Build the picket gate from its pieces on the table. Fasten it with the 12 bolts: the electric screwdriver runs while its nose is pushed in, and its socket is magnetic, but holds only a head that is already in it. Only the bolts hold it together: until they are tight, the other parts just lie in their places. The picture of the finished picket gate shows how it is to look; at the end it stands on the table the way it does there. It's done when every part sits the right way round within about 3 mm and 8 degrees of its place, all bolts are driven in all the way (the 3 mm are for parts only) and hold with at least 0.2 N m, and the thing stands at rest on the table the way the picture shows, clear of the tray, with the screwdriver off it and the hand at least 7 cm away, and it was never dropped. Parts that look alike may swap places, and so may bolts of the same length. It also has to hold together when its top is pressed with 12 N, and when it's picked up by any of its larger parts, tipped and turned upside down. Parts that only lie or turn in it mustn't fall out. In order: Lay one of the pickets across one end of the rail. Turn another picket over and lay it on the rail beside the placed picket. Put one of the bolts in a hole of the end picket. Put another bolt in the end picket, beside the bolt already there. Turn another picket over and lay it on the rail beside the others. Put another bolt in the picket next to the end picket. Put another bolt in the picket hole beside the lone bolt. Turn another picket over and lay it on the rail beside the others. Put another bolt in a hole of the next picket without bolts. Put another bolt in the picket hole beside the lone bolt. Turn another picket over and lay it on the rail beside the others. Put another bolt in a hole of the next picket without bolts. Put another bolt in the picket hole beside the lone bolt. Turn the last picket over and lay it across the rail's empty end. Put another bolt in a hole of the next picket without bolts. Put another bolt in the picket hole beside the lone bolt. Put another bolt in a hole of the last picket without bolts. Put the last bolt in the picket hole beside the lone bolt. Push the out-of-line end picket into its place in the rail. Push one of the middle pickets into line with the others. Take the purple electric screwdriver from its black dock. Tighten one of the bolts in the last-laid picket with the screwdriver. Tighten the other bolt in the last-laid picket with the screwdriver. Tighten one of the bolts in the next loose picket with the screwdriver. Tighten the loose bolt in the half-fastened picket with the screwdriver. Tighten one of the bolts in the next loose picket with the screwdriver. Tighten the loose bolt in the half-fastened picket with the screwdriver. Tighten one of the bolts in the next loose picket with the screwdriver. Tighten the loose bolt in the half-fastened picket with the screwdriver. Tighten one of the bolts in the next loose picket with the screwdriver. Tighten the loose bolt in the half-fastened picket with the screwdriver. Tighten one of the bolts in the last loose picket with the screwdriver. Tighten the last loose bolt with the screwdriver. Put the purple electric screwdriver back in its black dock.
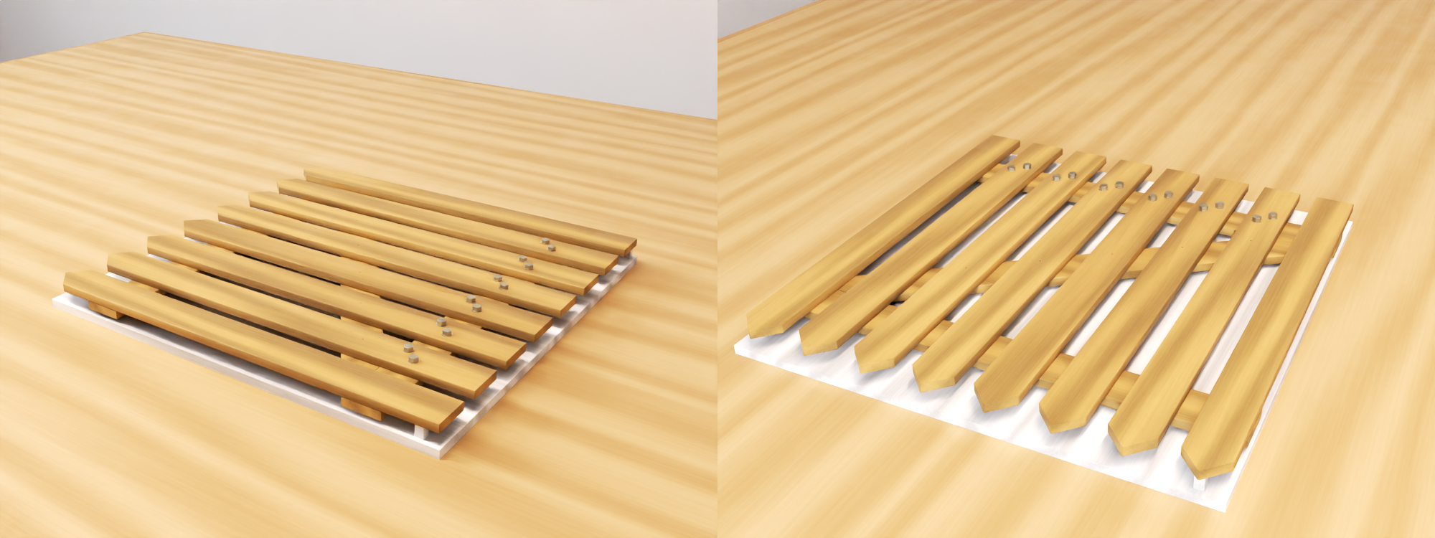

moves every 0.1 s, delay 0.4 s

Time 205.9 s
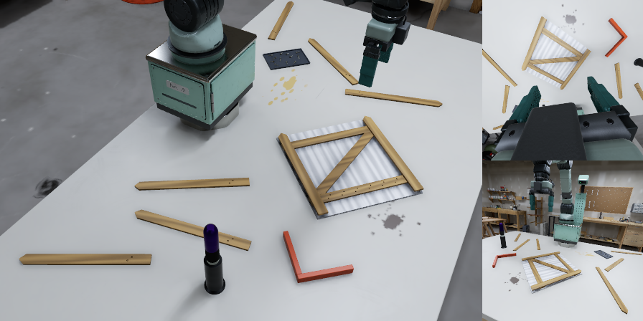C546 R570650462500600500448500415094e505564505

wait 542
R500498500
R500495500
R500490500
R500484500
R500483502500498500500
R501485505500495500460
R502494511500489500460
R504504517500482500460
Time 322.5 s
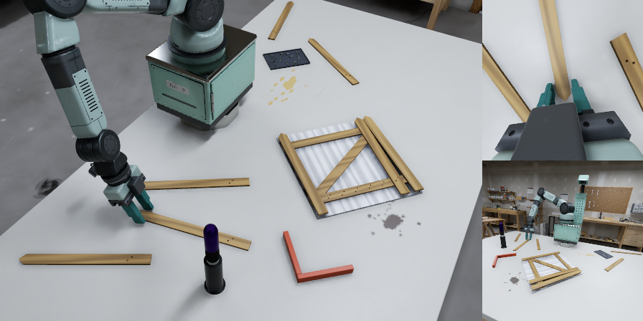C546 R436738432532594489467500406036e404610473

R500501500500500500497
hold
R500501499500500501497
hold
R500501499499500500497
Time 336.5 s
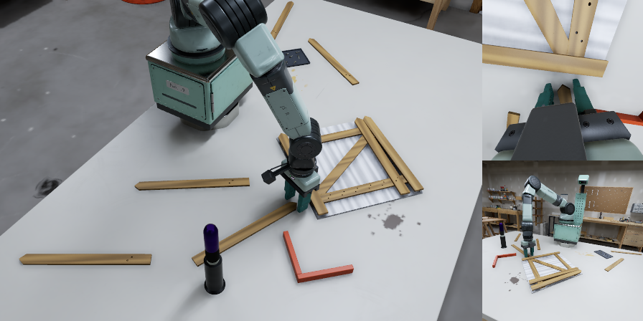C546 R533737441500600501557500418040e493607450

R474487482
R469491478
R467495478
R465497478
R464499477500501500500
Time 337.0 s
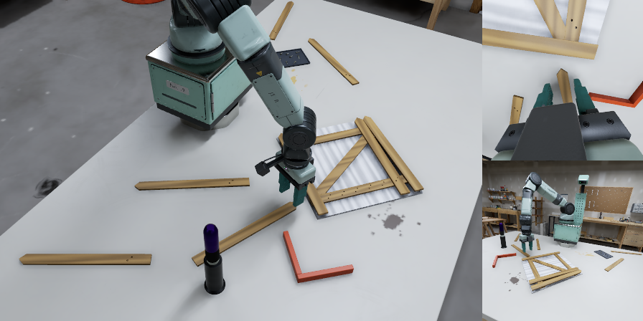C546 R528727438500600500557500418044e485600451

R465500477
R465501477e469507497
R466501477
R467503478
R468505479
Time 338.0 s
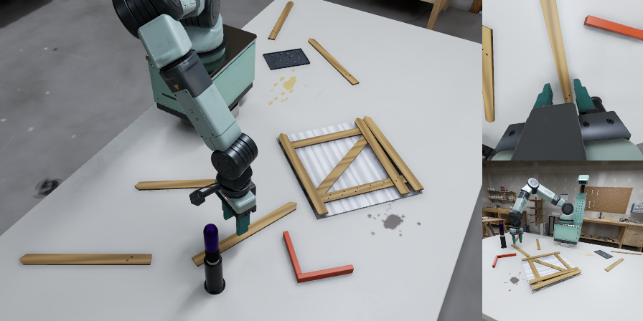C546 R491726413500600501556500417044e452605448

R500507499
hold
R500501500
hold
hold
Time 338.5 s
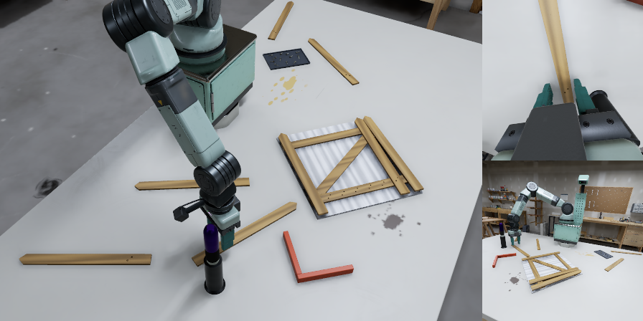C546 R485732409500600501556500417044e450610447

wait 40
R500502500
R501505499
R502509499
R502512499500499500500
R501512499
R501509500
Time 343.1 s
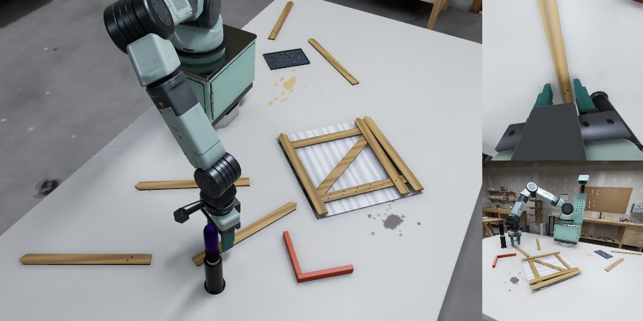C546 R485733409500600500556500417044e451610446

hold
hold
R500500500
hold
hold
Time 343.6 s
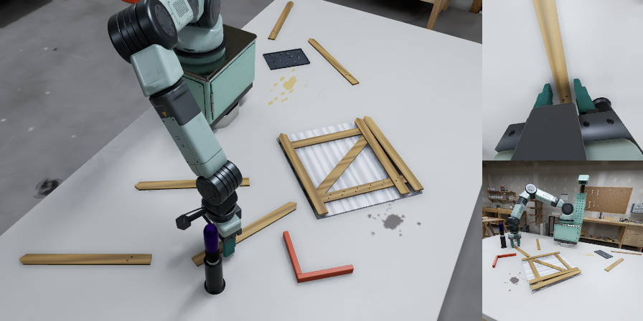C546 R486738409500600500557500418044e452614445

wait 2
R500501500
hold
R500502500
hold
R500502500
R500501500500500500497
R500501500
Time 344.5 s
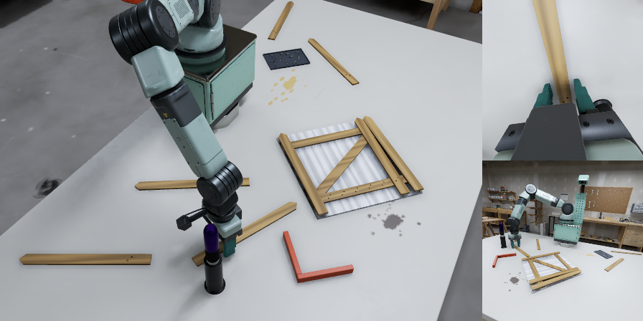C546 R486739409500600500557500418044e452615444

R500501500500500500497
hold
R500501500500500500497
hold
R499501500500500500497
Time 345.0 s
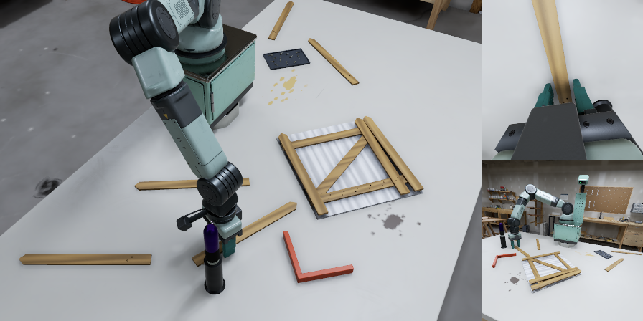C546 R486739409500600500557500418041e452615444

hold
R500501500500500500497
hold
R500501500500500500497
hold
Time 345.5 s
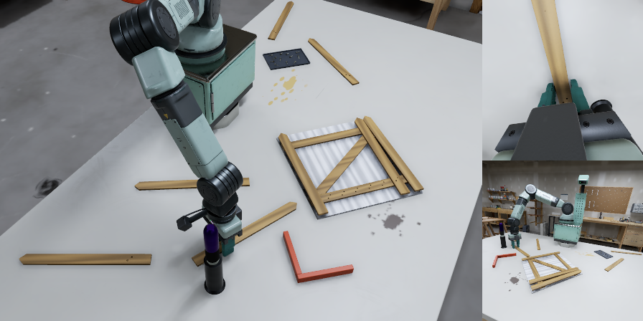C546 R486739409500600500557500418032e453615444

R500501500500500500497
hold
hold
hold
hold
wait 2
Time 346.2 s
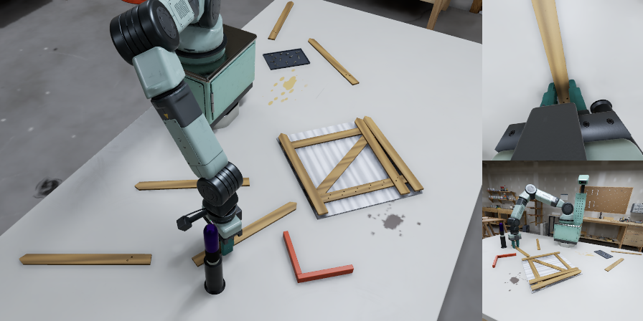C546 R486739409500600500557500418026e453615444

hold
Re523491500
hold
R500502500
hold
R499500500500500500497
R499497500
R500491500
R501484501
R503480502
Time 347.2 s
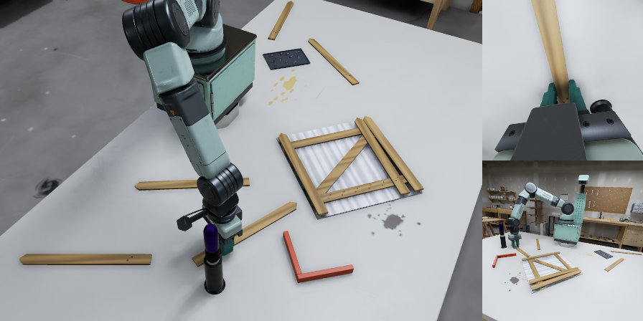C546 R486739409500600500557500418026e458612444

R506477503500498500500
R513478507501495500500
R522478511501492500500
R531482516500490500500
R538485520500487500500
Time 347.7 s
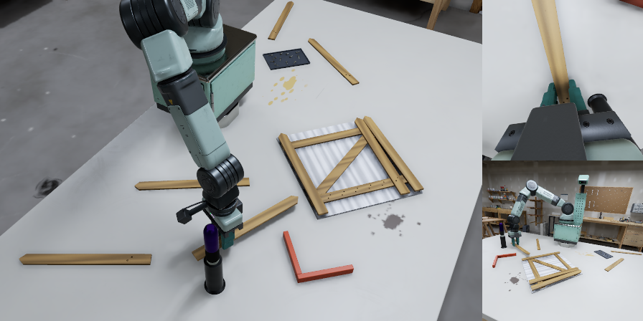C546 R487731410500600500558500418026e458606447

R542488522501486500500
R543490523501485500500
R542493523500485500500
R542494522500485500500
R543496522500485500500
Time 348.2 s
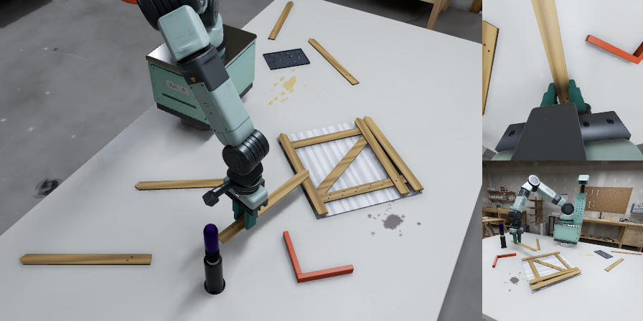C546 R504722419500600501573501431026e467598450

R542498522500485500500
R543500523500485500500
R543501521500485500500
R543501521500485499500
R543500523500485499500
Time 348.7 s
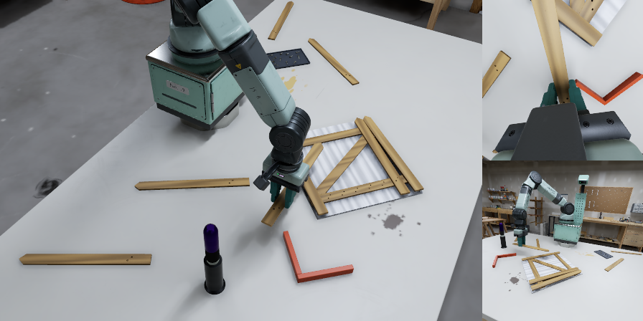C546 R524719429499600500587501451026e478596452

R542500523500486500500
R543500522500485500500
R543501521500485500500e526514503
R544502521500485500500
R544503522500485499500
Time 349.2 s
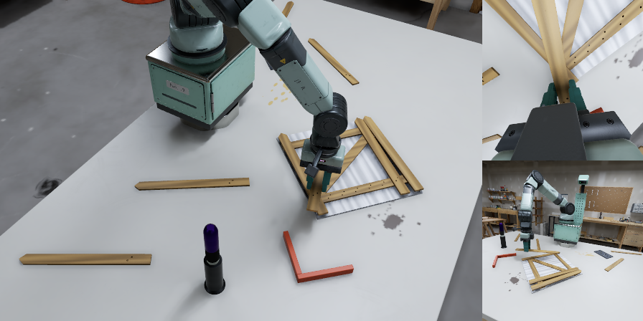C546 R549719442500600500598500479026e496600455

R543504522500486499500
R543505522500486500500
R543506521500486500500
R537508518500487499500
R530511515500490499500
